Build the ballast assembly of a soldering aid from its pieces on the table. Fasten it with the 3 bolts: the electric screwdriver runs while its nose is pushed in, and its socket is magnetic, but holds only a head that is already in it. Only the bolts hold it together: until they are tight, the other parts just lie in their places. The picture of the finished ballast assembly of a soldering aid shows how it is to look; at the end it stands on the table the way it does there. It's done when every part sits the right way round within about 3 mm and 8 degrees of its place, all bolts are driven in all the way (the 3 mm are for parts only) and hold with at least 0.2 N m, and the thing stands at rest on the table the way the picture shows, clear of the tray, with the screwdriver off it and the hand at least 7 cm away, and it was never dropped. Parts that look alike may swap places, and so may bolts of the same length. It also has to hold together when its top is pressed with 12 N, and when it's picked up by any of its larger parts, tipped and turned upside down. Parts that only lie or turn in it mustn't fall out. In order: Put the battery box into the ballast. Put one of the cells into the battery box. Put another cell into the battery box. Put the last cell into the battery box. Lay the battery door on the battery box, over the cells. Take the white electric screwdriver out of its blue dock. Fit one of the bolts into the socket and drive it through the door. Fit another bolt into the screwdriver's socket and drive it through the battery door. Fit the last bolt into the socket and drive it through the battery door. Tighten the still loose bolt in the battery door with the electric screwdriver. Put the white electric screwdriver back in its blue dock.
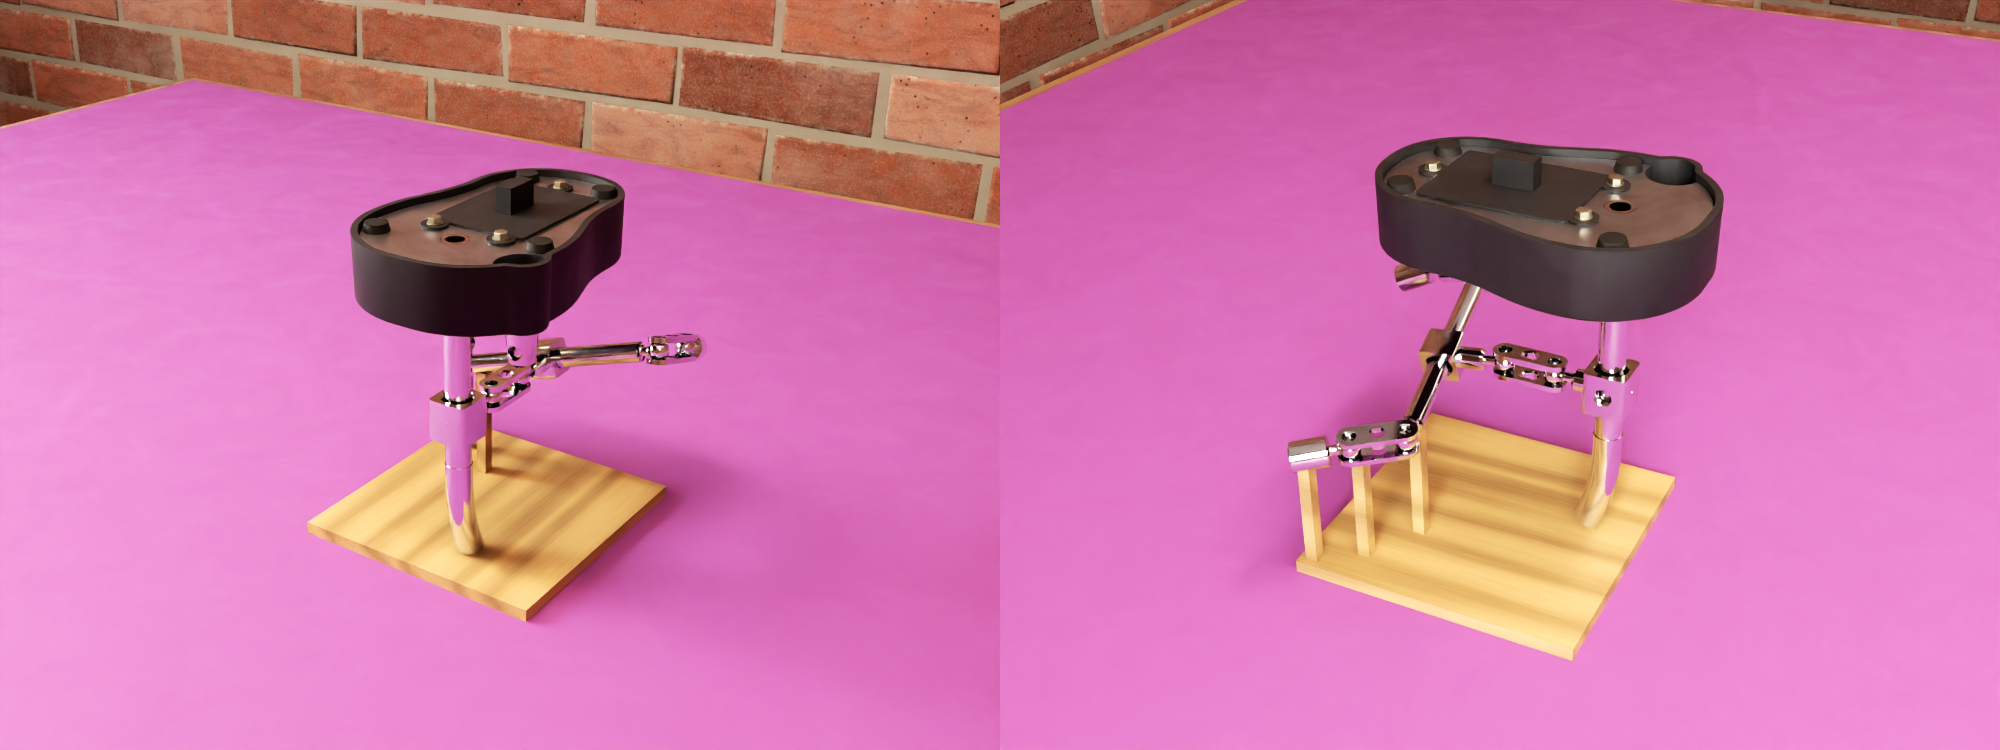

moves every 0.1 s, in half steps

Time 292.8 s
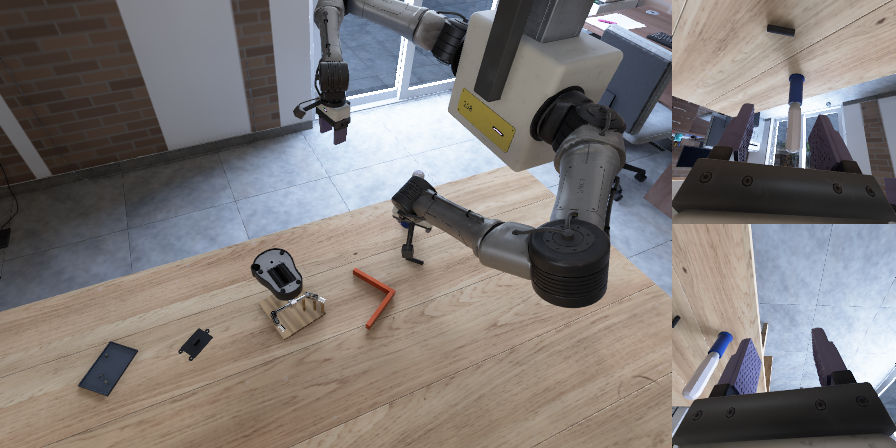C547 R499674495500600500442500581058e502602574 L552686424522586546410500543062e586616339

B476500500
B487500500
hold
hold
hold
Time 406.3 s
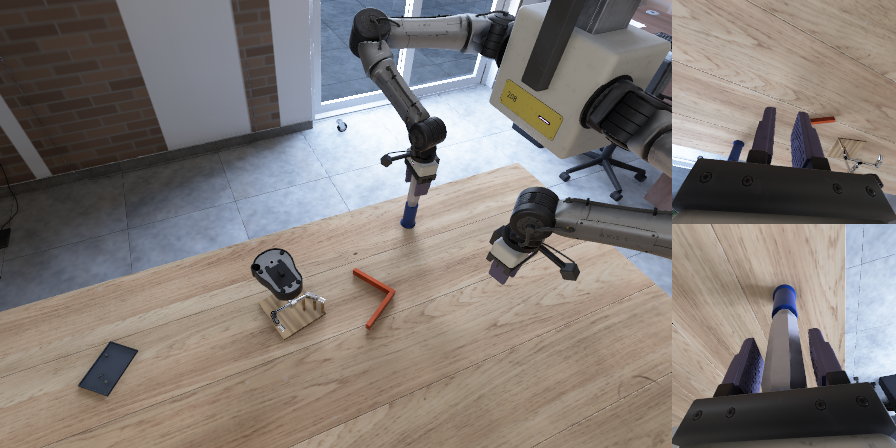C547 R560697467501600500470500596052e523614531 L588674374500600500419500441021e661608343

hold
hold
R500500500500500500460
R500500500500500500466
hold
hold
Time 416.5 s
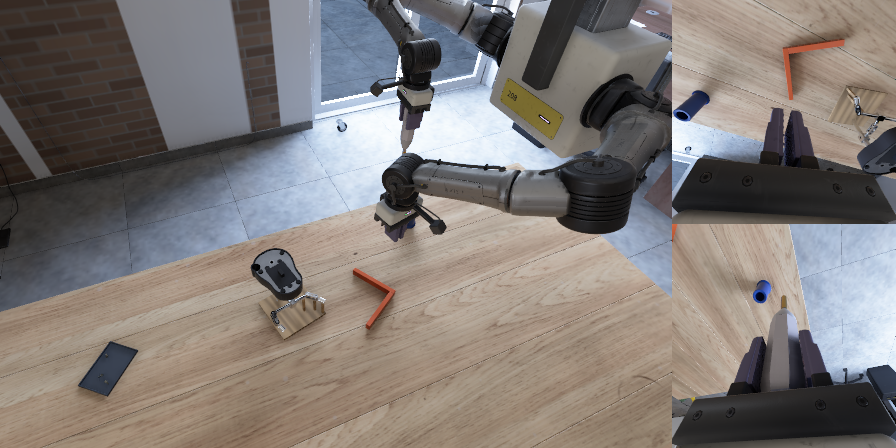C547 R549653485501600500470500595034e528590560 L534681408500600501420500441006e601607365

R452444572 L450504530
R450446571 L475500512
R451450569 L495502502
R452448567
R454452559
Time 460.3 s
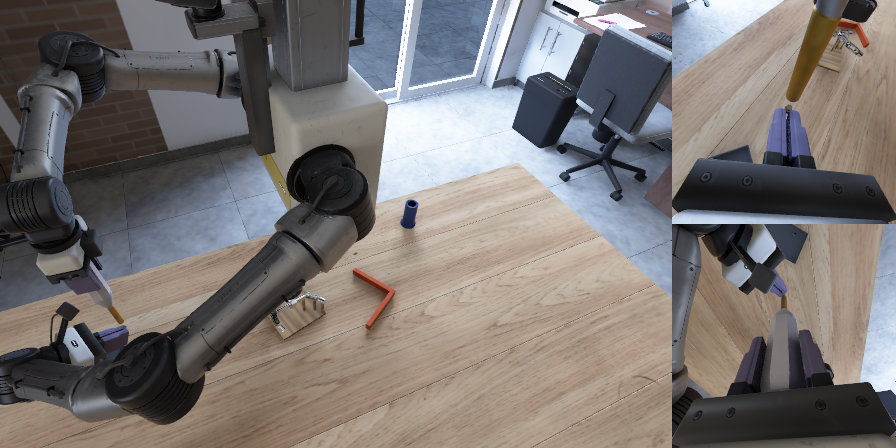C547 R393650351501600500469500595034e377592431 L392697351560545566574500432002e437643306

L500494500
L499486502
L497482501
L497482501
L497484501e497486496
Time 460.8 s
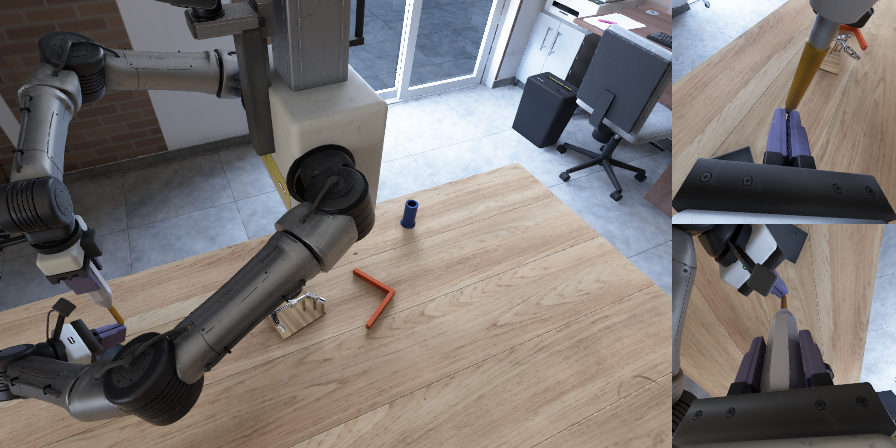C547 R393650351501600500469500595034e377592431 L392694351560545566574500433002e437642305

L500488500
L500492500
hold
L498498499
hold
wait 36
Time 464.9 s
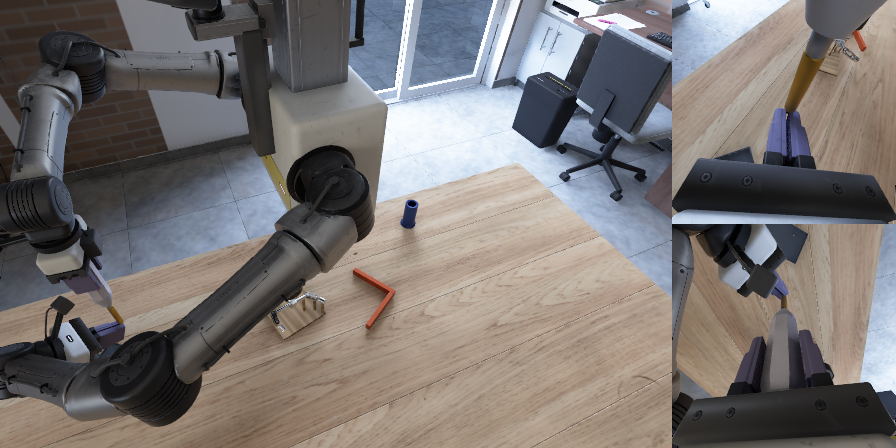C547 R393650351500600500469500595034e377592431 L391693351560545566574500432002e437640305

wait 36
L501500498
hold
L501498498
L498498499500496500500
L498496499500488500500
L498498499501482498500
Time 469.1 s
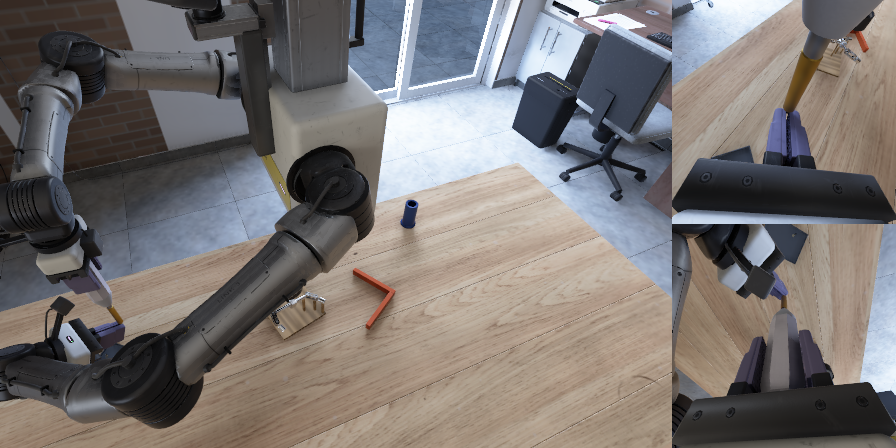C547 R393650351500600500469500595034e377592431 L391693351558546568576499435002e438640303

R501498498 L500498500501482498500
L500498500500482500500
L500498500500482500500
L499500497500480500500
L499500497500480500500
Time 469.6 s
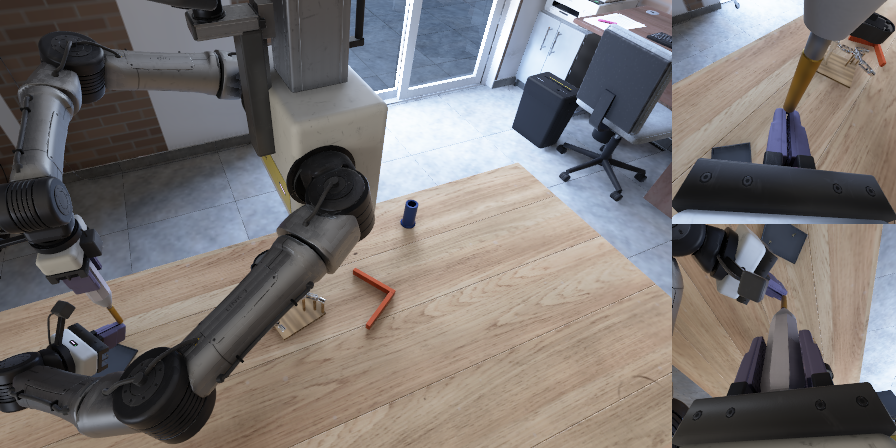C547 R393650351500600500469500595034e377592431 L392692351546545576586499448002e444641299

L499500497502480501500
L500500500502482501500e529514484
L501500498500482500500
L501498498500480500500
L501498498500480500500
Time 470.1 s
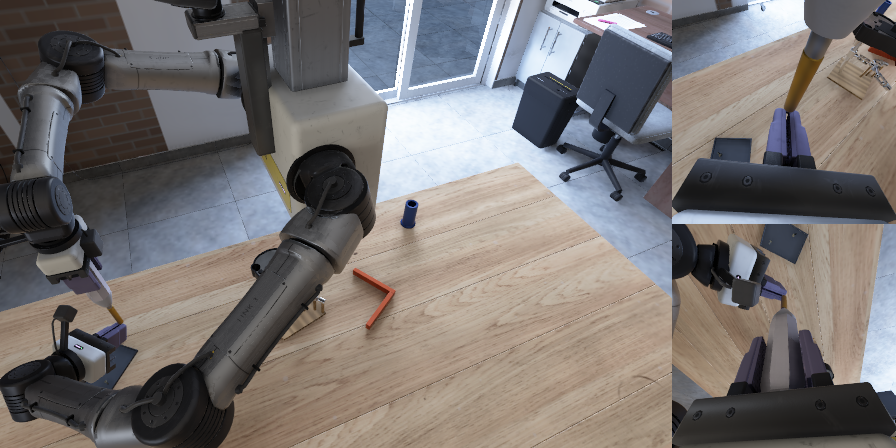C547 R393650351500600500469500595034e377592431 L392693351534545582592500462002e451642294

L501498498500482500500
L501500498500482500500
L500500500500480500500
L500500500500480500500
L501498498501482498500
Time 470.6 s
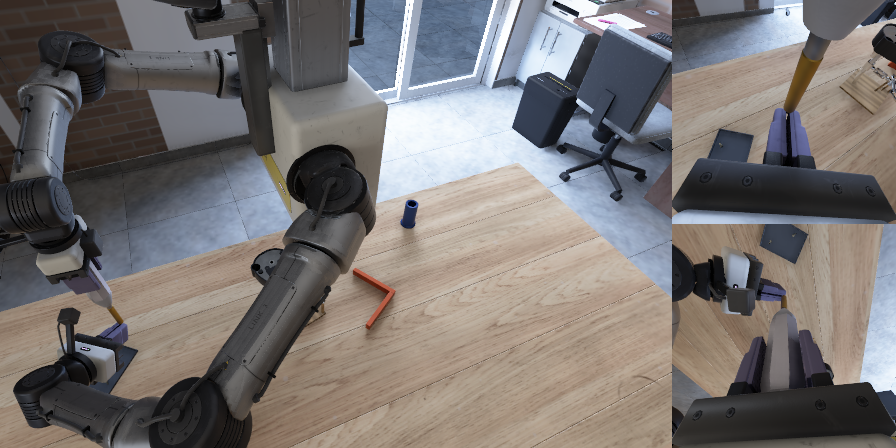C547 R393650351500600500469500595034e377592431 L392692351518545587598500480002e457643290

L501498498501482498500
L501498498500482500500
L503500499500482500500e532510488
L501500498500480500500
L501500498500480500500
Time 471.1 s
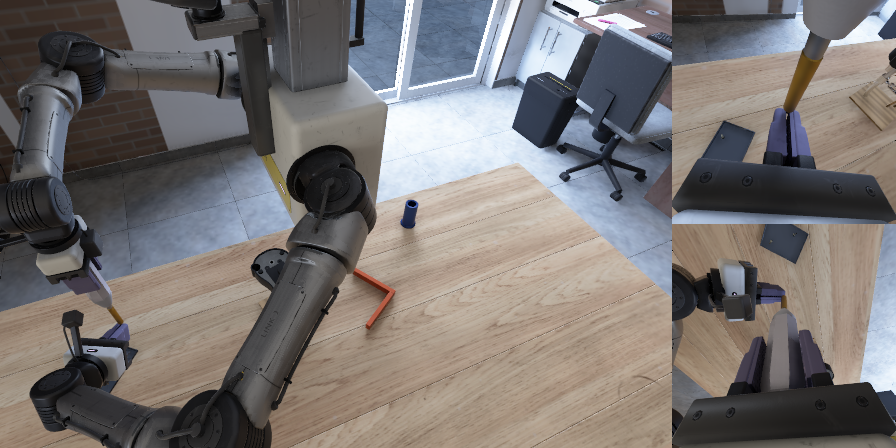C547 R393650351500600500469500595034e377592431 L392692351505545589600499494002e464644287

L501498498500482500500
L501500498500482500500
L501500498502482501500
L500500500502480501500
L500498500500480500500
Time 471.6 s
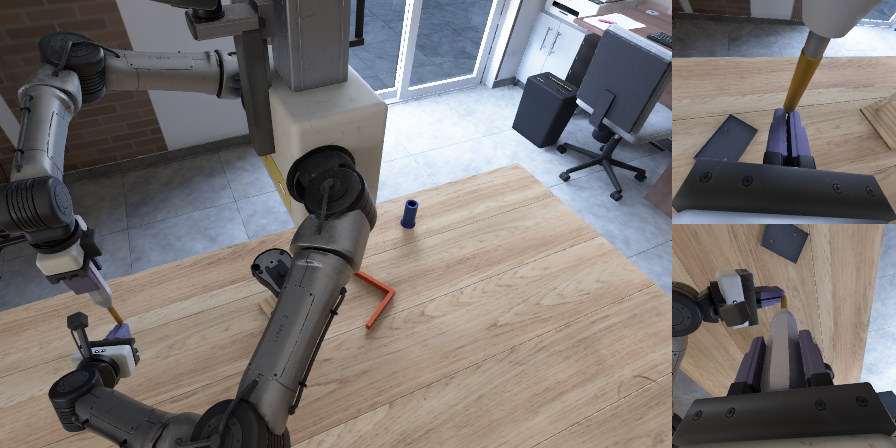C547 R393650351500600500469500595034e377592431 L392692350490545589599500511002e471644284

L500498500500482500500
L500498500500482500500
L501500498500482500500
L501500498500482500500
L500500500500482500500
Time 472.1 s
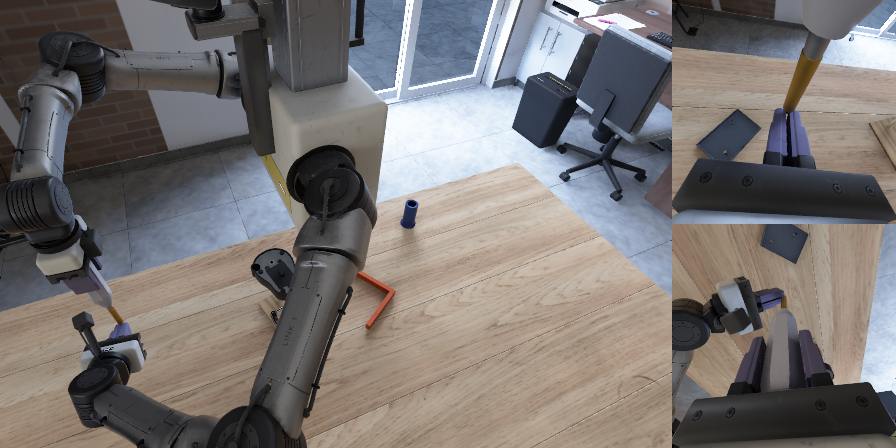C547 R393650351500600500469500595034e377592431 L392692350474545586596500529002e476644282

L500498500500480500500
hold
L501500498500502500500
L498500499500508500500
L497498501500506500500
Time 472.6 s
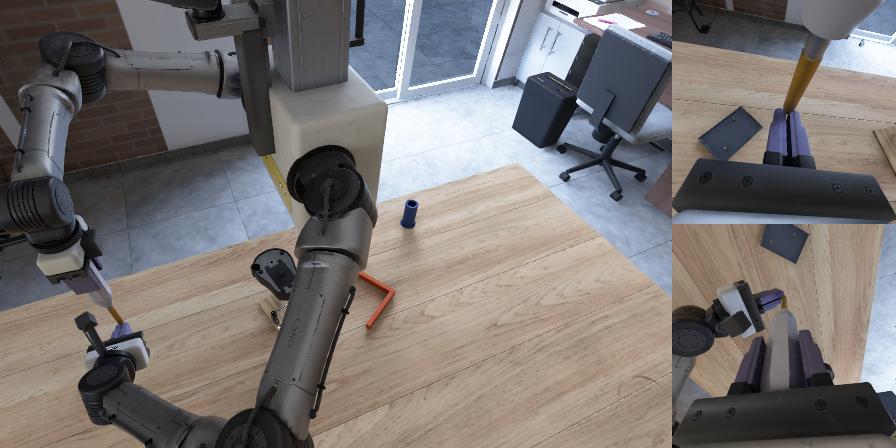C547 R393650351500600500469500595034e377592431 L392692350470545584594500534002e478643282

R500498500501500498500
L502498501
hold
hold
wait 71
L498500499
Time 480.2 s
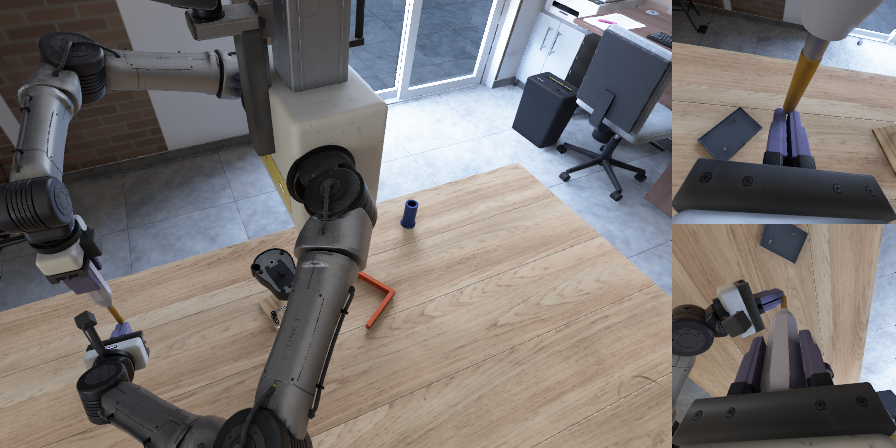C547 R393650351501600500469500595034e377592431 L392692351470545584594500534002e478643282

L497502501
L498502499
R500498500 L498500499500502500500
L499498497500508500500
L498498499500514500500
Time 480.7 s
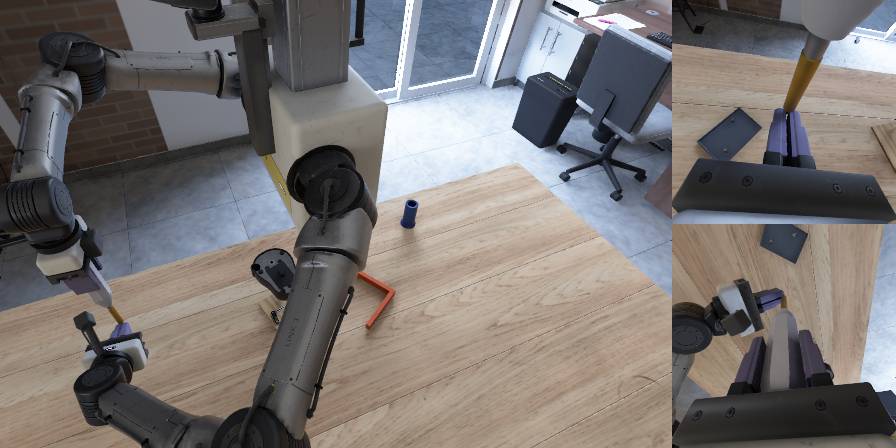C547 R393650351500600500469500595034e377592431 L392693351472545585595500531002e477644282

L498498499502518501500
L498498499502518501500
L498498499500518500500
L497498501500518500500
L497498501500518500500
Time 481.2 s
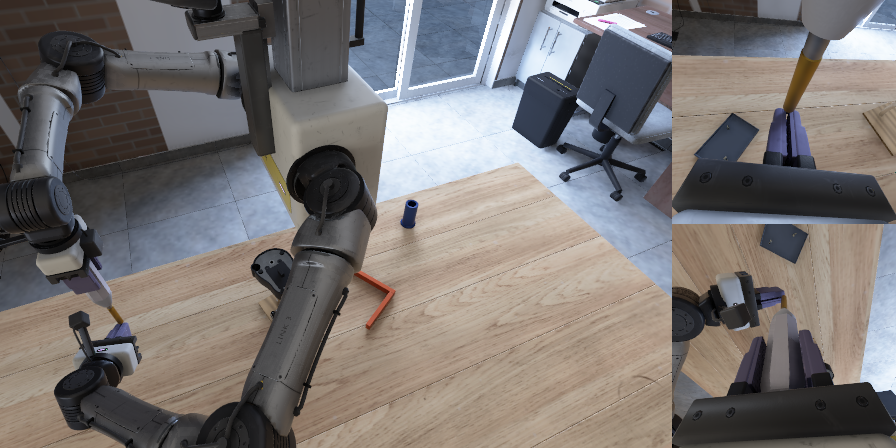C547 R393650351500600500469500595034e377592431 L392692351488545588599500514002e472645284

L498498499500518500500
L499498502500520500500
L497498501500518500500
L496498503500518500500
L497498501500518500500
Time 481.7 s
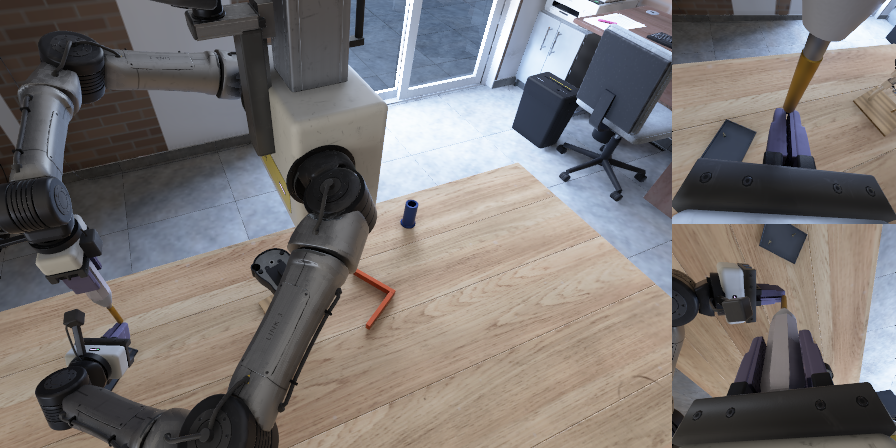C547 R393650351500600501469499595034e377592431 L392692351502545589600500498002e466645286

L500500500500520500500
L500500500502518501500
L500500500500518500500
L497500501501518498500
L497498501500520500500
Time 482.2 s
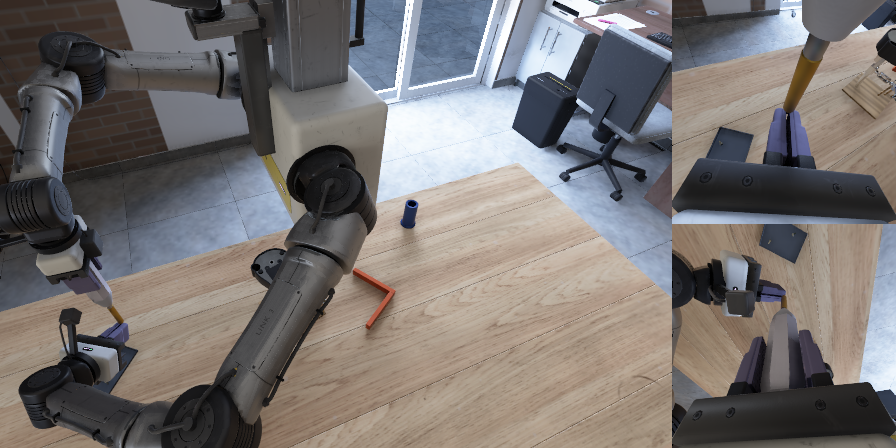C547 R393650351500600501469499595034e377592431 L392692351517545588598499481002e460646290

L497498501500518500500
L497498501500518500500e472492514
L498500499500518500500
L497500501500518500500
L497500501500518500500
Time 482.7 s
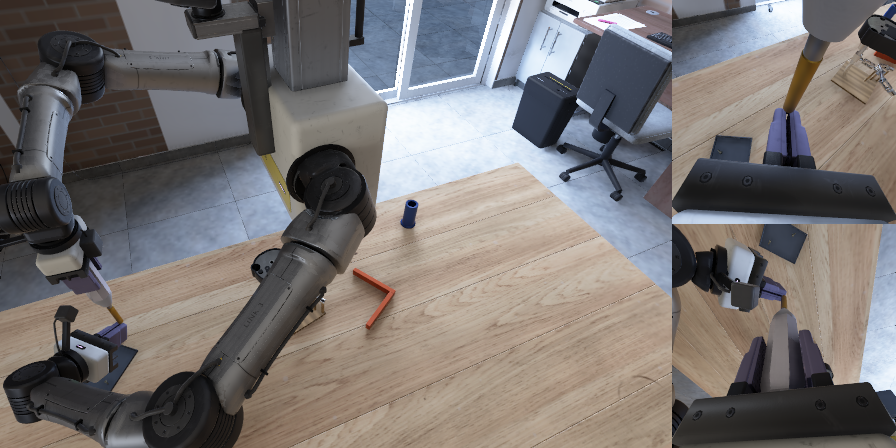C547 R393650351500600501469499595034e377591431 L392692351531545584594500465002e453645293

L497500501500520500500
L498498499500520500500
L498498499500518500500
L498500499500518500500
L500500500500518500500
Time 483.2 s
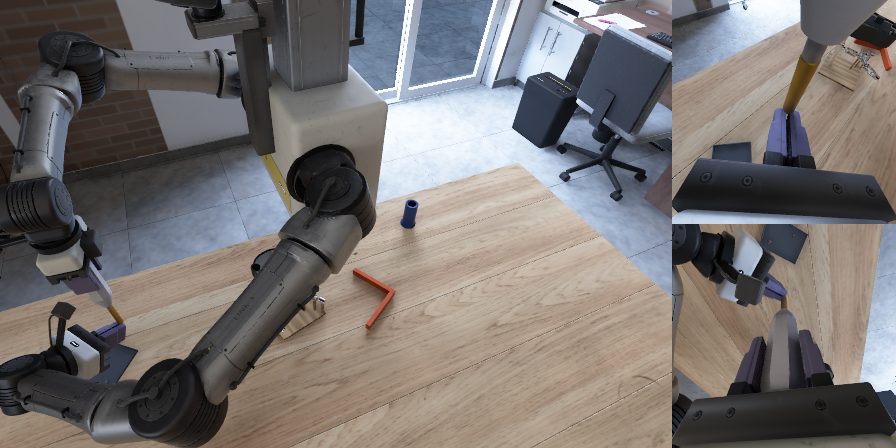C547 R393650351500600500469500595034e377592431 L392692351545545577586500449002e447645298

R500498500499500497500 L500500500500518500500
L498500499500518500500
L496500500500518500500
L497500501500518500500
L499500502500518500500
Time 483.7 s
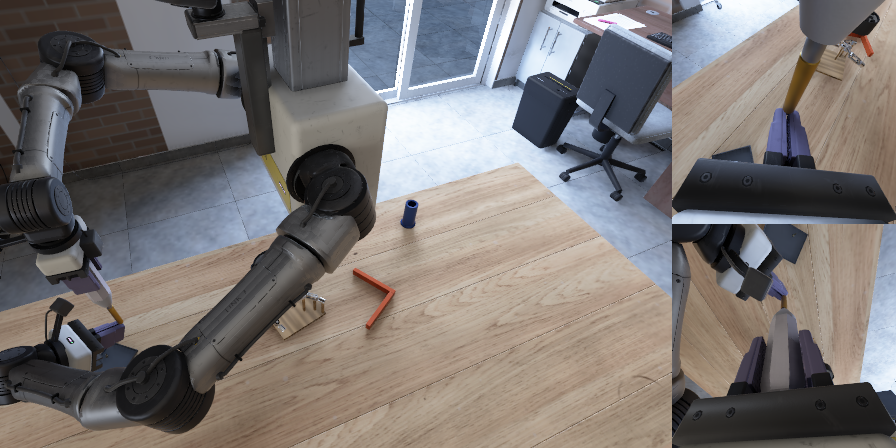C547 R393650351500600500469500595034e377592431 L392692351557545569577500436001e441645303

L500500500498518499500
L498500499500518500500
L498500499500506500500
L498500499500494500500
hold
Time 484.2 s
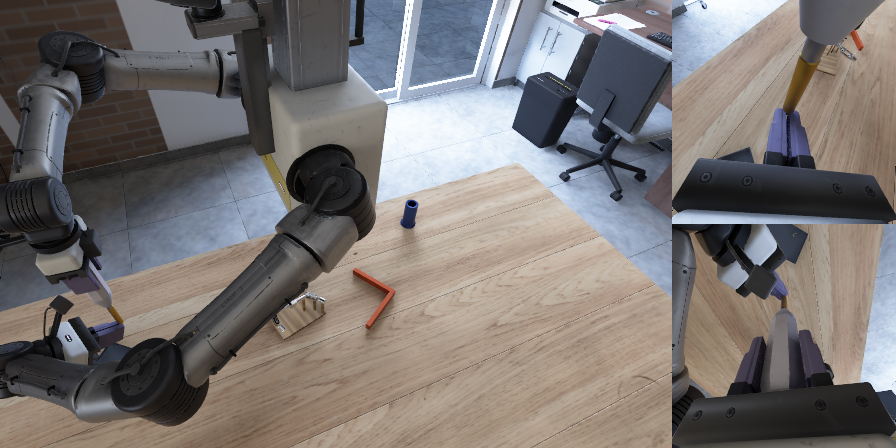C547 R392650351501600500469500595034e377592431 L392692351561545565573500432001e438645305

L498498499500496500500
R500496500 L497498501
hold
hold
hold
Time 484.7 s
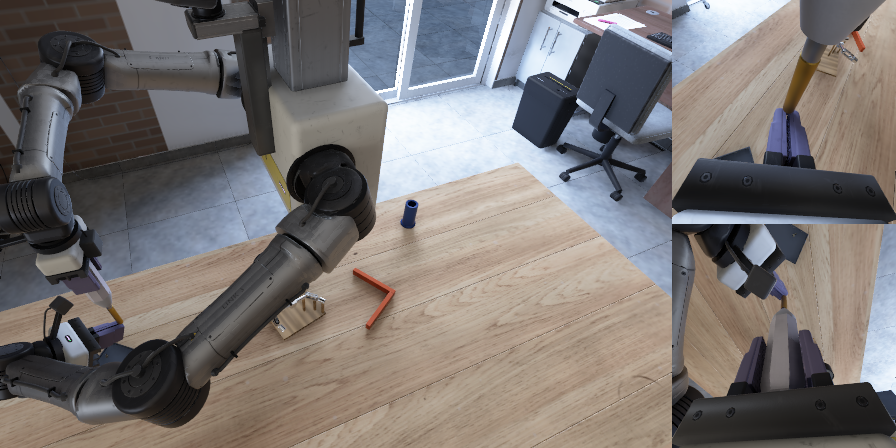C547 R393650351500600500469500595034e377592431 L391692351561545566574500432001e439645305

hold
hold
hold
hold
hold
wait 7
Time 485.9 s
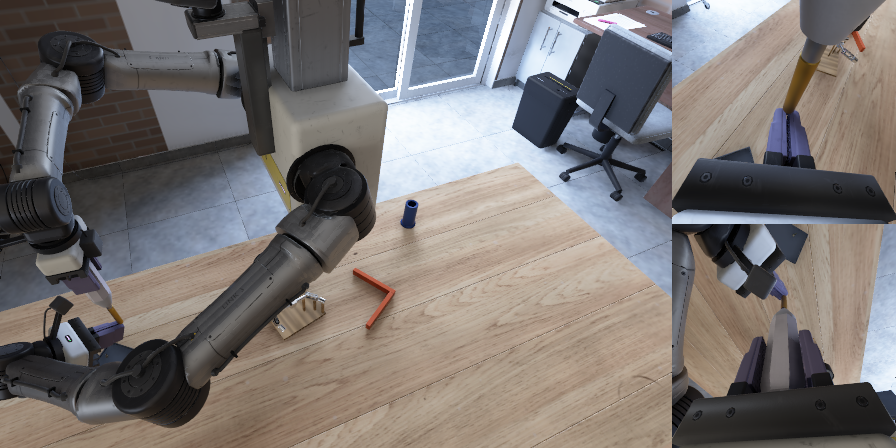C547 R393650351500600500469500595034e377592431 L391692351561545566574500432001e439645305

hold
hold
hold
hold
hold
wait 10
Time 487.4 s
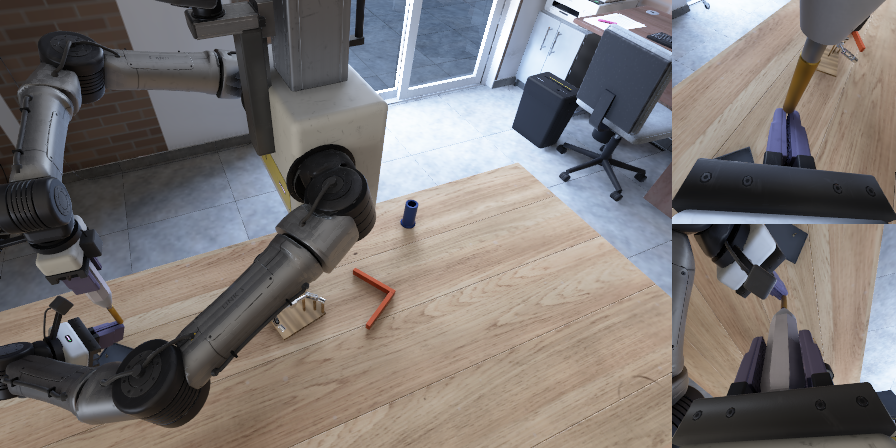C547 R393650351501600500469500595034e377592431 L391692351561545566574500432002e439645305

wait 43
L500502500500500500515
L500502500500500500507
hold
hold
hold
hold
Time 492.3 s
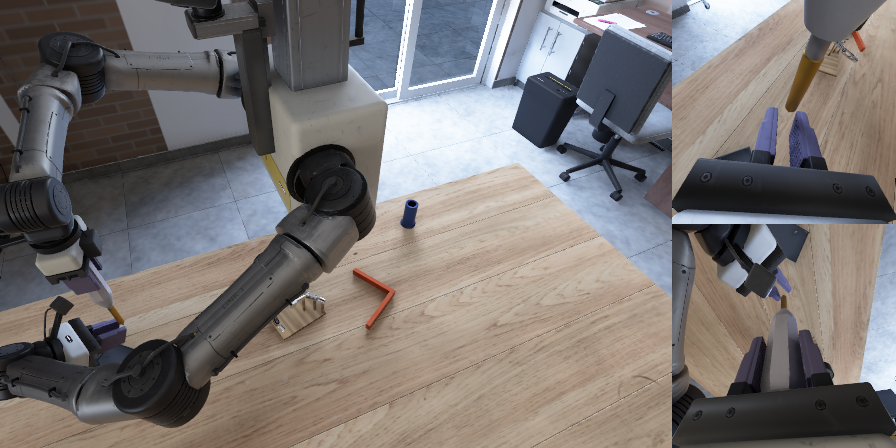C547 R393650351501600500469500595034e377592431 L391692351561545566574500432017e439645305

L500500500500500500493
L500500500500500500496
hold
L498508499
L495518497501500498500e493506510
L490520490510500490500
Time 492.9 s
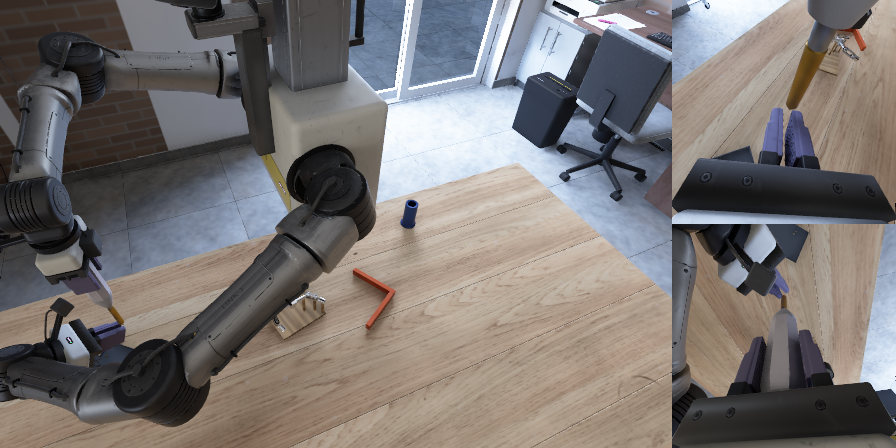C547 R393650351501600500469500595034e377592431 L391694351561545566574500432007e438646306

L483514484517500484500
L486510483518500483500
L491510491517500486500e473508538
L495510493514500487500e465482536
L493502492e470474527
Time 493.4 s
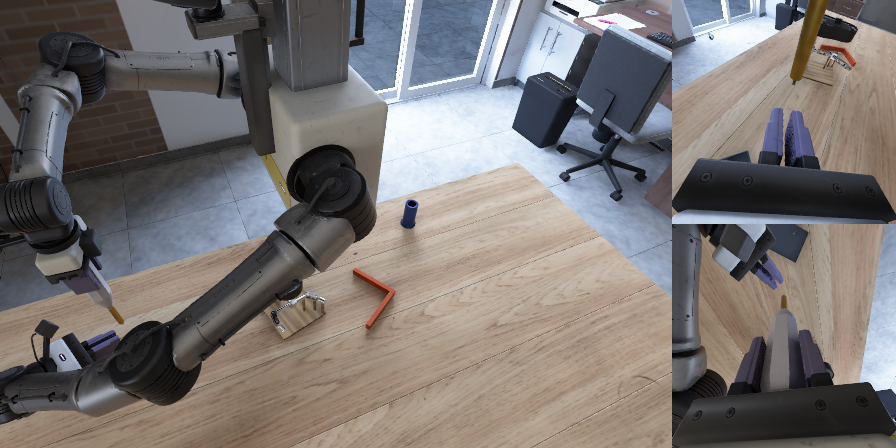C547 R393650351501600500469500595034e377592431 L389697348565526571574500432007e431649315

hold
hold
L501502498500500500500
hold
hold
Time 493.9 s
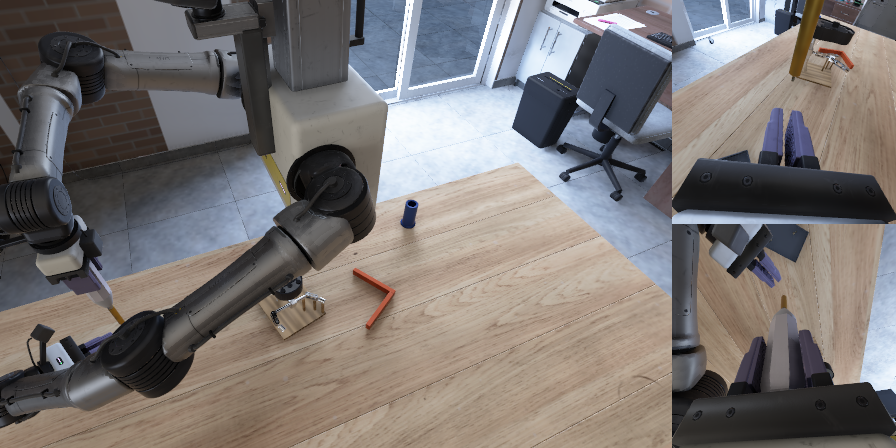C547 R393650351501600500469500595034e377592431 L388697347566525571574499432007e429648317

hold
hold
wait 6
L500500500
hold
hold
